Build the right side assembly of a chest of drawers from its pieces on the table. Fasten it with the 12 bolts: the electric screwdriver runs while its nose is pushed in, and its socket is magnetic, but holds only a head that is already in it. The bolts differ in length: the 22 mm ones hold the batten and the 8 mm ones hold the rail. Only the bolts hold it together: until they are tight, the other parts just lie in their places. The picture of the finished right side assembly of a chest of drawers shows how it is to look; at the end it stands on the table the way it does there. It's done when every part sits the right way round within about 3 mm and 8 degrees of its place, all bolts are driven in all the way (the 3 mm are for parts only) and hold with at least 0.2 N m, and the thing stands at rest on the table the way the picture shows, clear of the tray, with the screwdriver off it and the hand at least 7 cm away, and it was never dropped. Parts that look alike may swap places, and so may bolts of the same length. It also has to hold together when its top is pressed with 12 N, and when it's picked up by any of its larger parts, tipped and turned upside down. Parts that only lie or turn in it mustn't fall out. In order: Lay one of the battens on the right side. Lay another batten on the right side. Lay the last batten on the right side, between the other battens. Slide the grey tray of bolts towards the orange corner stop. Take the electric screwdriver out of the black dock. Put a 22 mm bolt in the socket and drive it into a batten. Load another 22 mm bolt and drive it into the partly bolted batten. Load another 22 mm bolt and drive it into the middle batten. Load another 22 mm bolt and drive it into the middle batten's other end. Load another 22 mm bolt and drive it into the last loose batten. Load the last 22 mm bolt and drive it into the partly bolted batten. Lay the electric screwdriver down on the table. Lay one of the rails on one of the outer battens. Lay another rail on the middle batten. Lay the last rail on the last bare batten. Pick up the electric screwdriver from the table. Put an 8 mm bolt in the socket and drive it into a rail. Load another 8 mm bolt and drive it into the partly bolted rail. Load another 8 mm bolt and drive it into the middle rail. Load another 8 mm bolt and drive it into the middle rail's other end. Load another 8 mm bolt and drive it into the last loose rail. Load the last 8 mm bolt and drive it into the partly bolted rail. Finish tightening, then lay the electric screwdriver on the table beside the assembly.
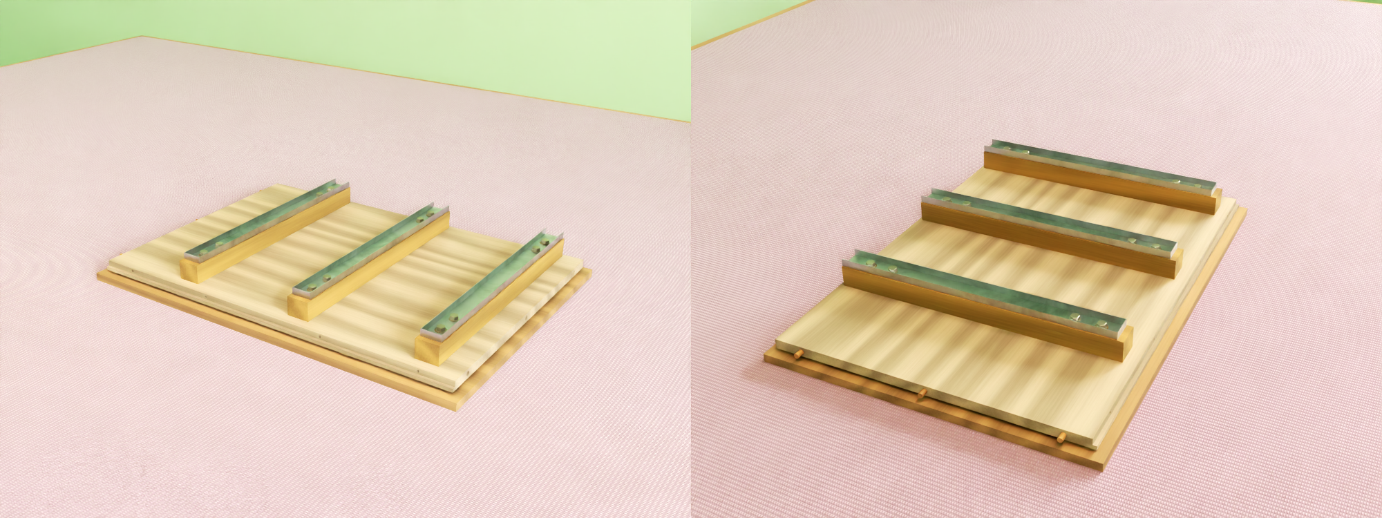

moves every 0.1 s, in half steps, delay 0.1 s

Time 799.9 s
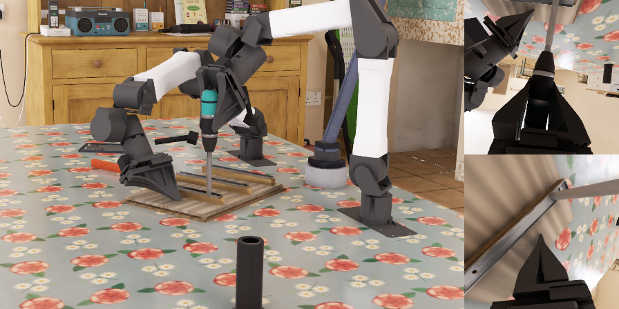C513 R471616635544578454543438434000 L487576637439557445570505429035

hold
hold
hold
hold
hold
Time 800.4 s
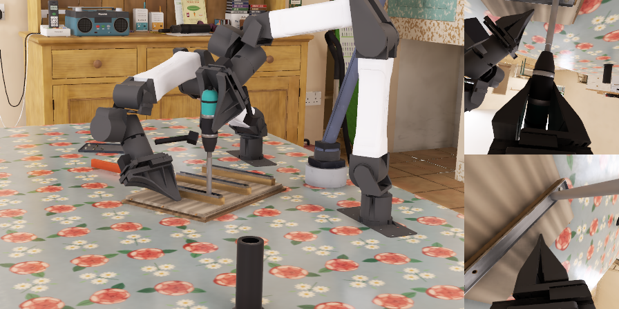C513 R471616635544578454543438434000 L487576637439557444570505429035

hold
hold
hold
hold
hold
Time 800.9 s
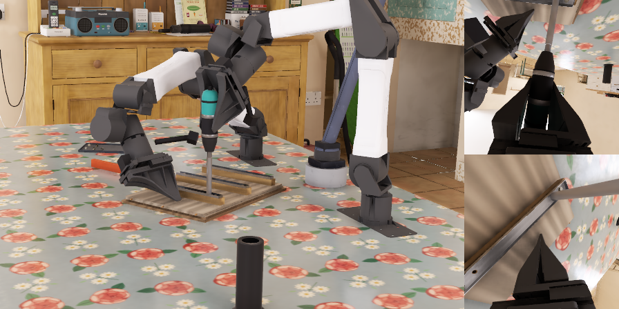C513 R471616635544578454543438434000 L487576637439557444570505429035

hold
hold
hold
hold
hold
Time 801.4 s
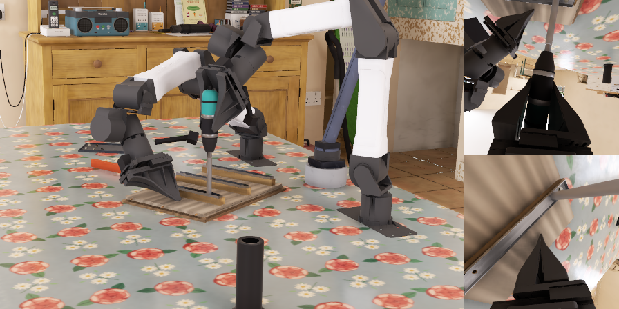C513 R471616635544578454543438434000 L487576637439557444570505429035

hold
hold
hold
hold
hold
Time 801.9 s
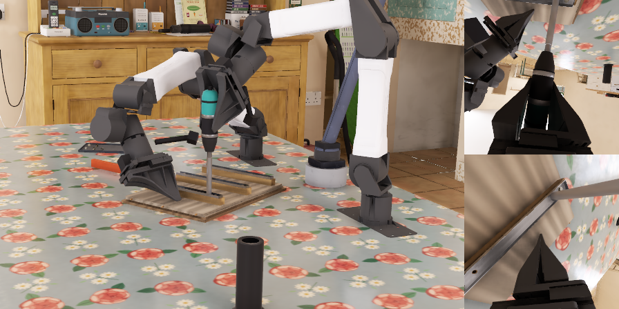C513 R471616635544578454543438434000 L487576637439557444570505429035

hold
hold
hold
hold
hold
